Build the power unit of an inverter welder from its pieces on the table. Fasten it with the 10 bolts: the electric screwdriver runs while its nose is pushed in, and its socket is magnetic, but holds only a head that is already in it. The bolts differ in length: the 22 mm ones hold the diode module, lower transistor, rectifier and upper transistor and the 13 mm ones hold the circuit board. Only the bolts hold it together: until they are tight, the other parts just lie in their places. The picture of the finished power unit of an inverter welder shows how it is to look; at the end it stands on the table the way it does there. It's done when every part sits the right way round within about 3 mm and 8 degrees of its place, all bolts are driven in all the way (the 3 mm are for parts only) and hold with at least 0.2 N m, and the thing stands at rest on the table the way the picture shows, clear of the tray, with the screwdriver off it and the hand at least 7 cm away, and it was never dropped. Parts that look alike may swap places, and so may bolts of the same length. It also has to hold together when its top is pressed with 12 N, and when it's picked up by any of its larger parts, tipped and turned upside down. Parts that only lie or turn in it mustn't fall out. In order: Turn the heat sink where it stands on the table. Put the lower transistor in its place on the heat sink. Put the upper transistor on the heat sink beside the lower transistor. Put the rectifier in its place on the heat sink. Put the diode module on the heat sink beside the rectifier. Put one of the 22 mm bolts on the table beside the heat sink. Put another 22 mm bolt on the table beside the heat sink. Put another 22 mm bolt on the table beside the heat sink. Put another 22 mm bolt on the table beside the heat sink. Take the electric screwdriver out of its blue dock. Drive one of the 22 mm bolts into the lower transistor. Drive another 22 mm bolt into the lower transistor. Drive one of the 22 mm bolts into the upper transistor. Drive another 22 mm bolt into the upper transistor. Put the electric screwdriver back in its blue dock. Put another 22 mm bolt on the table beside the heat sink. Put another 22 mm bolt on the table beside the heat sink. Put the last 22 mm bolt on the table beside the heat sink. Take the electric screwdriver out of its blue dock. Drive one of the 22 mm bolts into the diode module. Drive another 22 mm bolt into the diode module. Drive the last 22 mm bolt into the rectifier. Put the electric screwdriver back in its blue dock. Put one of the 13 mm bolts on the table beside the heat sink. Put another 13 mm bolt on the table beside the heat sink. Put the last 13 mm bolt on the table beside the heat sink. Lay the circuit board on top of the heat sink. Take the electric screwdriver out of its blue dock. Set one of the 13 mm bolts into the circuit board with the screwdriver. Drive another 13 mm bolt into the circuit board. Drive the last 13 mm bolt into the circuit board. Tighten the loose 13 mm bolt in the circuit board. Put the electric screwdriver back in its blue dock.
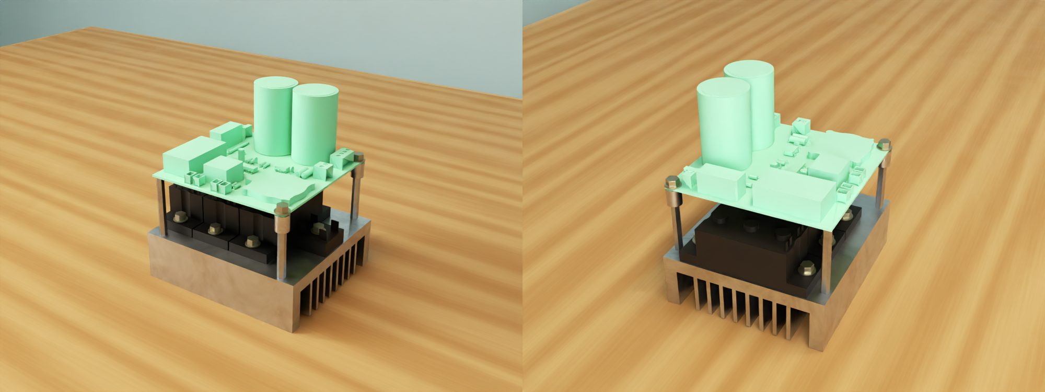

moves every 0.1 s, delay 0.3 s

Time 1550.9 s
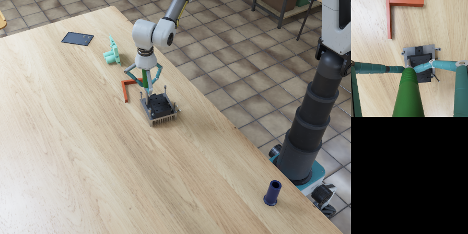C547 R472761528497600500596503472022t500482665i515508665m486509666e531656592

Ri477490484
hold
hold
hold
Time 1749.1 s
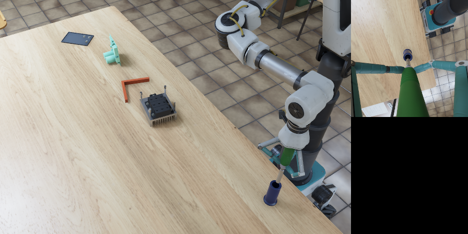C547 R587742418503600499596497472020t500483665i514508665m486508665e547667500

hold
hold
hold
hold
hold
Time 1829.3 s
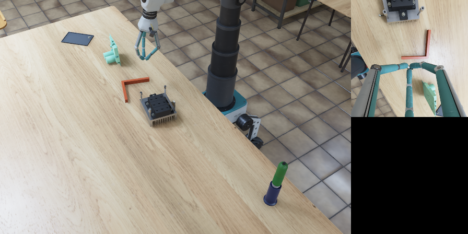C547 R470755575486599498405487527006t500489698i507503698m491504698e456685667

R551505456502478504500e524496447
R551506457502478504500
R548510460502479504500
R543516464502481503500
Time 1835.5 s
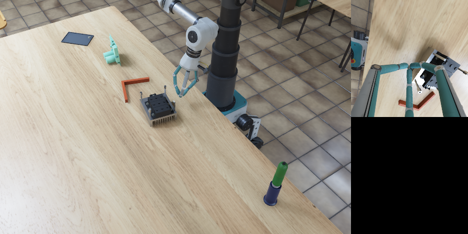C547 R509775540478597494409477465006t500489698i508504698m492504698e480689626

hold
hold
hold
hold
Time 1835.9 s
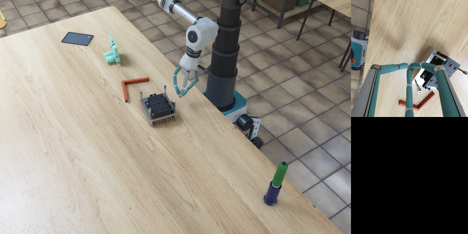C547 R509775540478597494409477465006t500489698i507503698m492504698e480689626

hold
hold
hold
hold
Ri498497499
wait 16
R500501499
R498505498501500500500
R495511497
R492517495
R490521495
R491522495e506503498
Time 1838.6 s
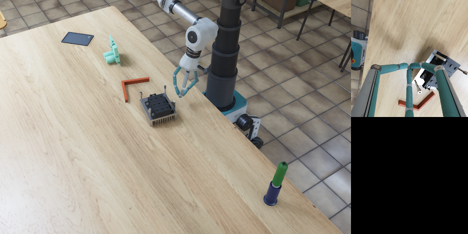C547 R508776540478597495409477466006t500489698i507503698m492504698e480689626

R493520497
R495516498
R498512499
R500507499
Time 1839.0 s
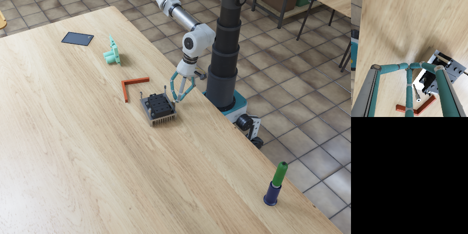C547 R505782539478597496409478465006t500489698i507503698m492504698e482691625

R501504500
hold
hold
hold
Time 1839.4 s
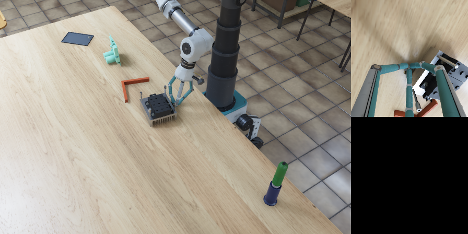C547 R504787538478597495409478465006t500489698i507503698m492504698e484692625

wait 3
Rt500502500i499498499m501499500
Rt500501500i500499500m500499500
Rt500499500i501501500m499500500
Rt500498500i502501500m499501500
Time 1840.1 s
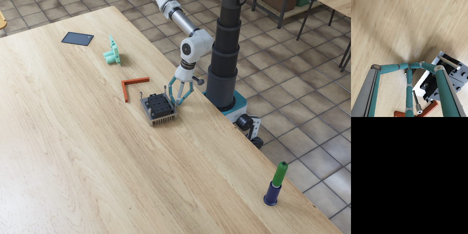C547 R504787538478597495409478465006t500489698i507503698m492504698e484692625

Rt500497500i502501500m498501500
Rt500497500i503501500m497502500
Rt500495500i503502500m497502500
hold
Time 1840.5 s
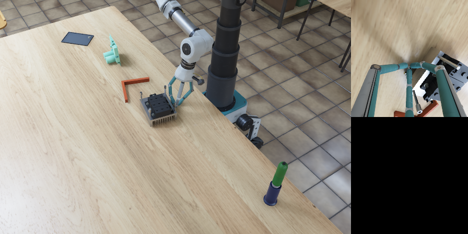C547 R504787538478597495409478465009t500488699i509504698m491505698e484692625

Rt500496500
hold
hold
hold
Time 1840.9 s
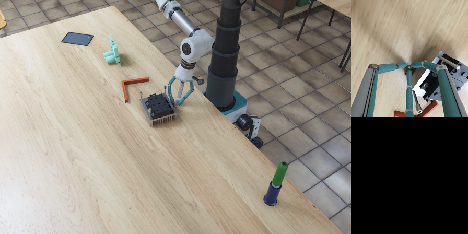C547 R504787538478597495409478465017t500484698i512506698m487507698e484692625

hold
hold
Rt500499501
hold
hold
hold
hold
hold
hold
hold
hold
Rt500499501
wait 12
Rt500499500
hold
hold
hold
R501499500
R501496500
R502490500
R502482500i502501500m499500500
R503471501i503502500m498501500
R503462501i503502501m498502501e488485497
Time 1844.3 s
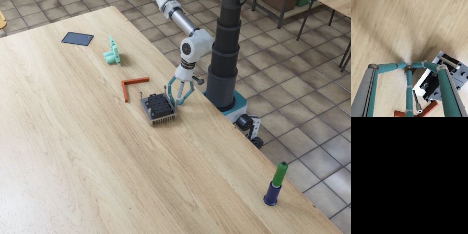C547 R504787538478597495409478465017t500483699i512506698m487507698e484692625

R501453502500501500500t500499501m498502501
R498450505500503500500i501501501
R492452511500506499500
R485458519499509499500e476488515
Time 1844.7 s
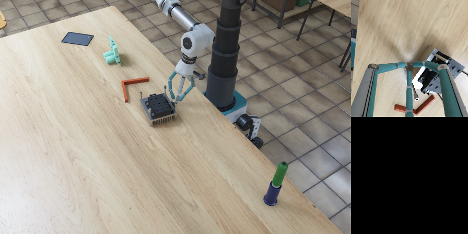C547 R504779538478597495409478465021t500483699i515508699m486508699e481689625

R476468528499514498500
R469477536498518497500
R464486542498521496500e471503545
R460490546497523496500
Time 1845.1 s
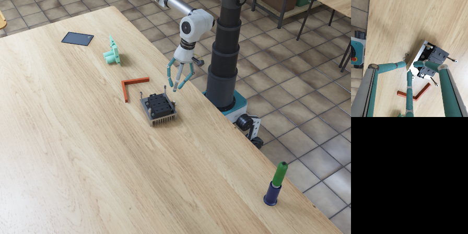C547 R502764541478598495407478471024t500482700i516509700m485509699e474684628

R459493548497524496500
R459494549497524496500t500501500i499500500e477504557
R459494549498525496500
R458494549498525497500
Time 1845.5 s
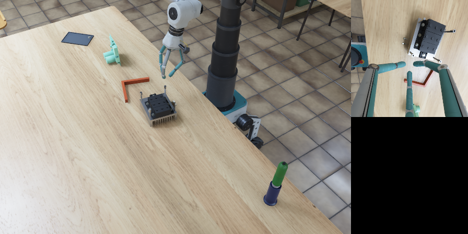C547 R491757554482598497402482493024t500482700i516509700m485509699e465685642

R458493549498525497500e485498558
R458494550498524497500t500501500i499499500m501499500
R458493550498524496500
R458494550498524496500
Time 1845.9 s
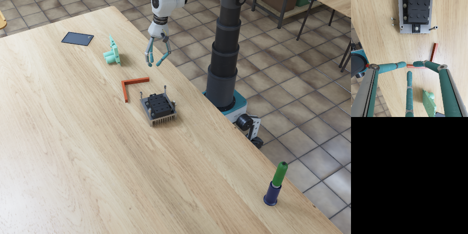C547 R477756571486599498403487522022t500483700i515509700m485509699e458686661

R458494550498525497500e494490557
R457494550499525497500
R458495550499525497500
R458496549499525497500t500501500i499500500m501500500
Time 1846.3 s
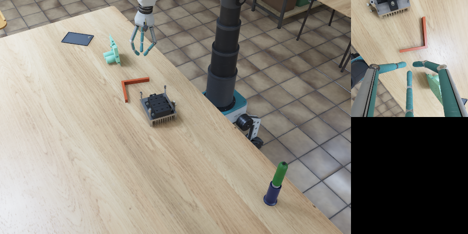C547 R463754588490599498413492548020t500484700i514508700m486508699e455685681

R458497548499525497500
R458498548499525497500t500501500m501499500e503483545
R457498548499525497500
R457498549499525497500
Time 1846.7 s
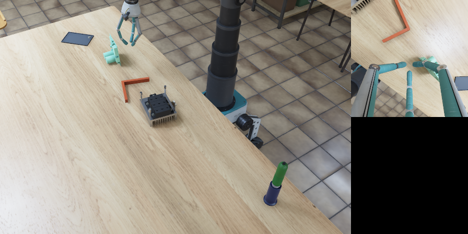C547 R448753605493600499430496571020t500484700i514508700m486508699e454682699

R458499549500524497500
R458499549500524497500t500501500i499499500m501500500
R458501548500524497500
R458504547500524498500e505485526
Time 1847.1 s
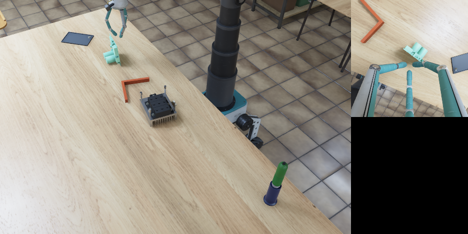C547 R434752621497600499454500589018t500485700i513508699m487507699e456676713

R460511546500523498500
R462517544500523498500
R464525542500521498500
R466531539501520499500
